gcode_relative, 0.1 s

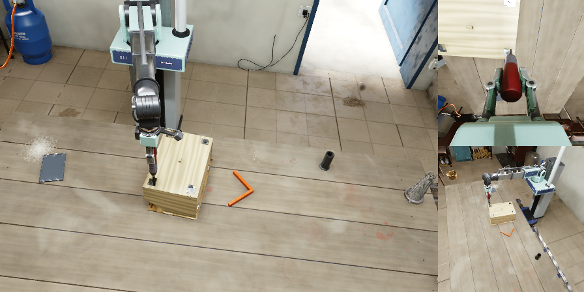R 774 211 332, 1 1 -100, 100 3 1, 31. Base. Camera 1569 442 1339, -66 -1 -75, -10 99 8

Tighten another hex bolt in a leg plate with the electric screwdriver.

G91 G1 X-0.3 Y-0.1 Z-0.2 A0.0 B0.0 C0.0 S21.4
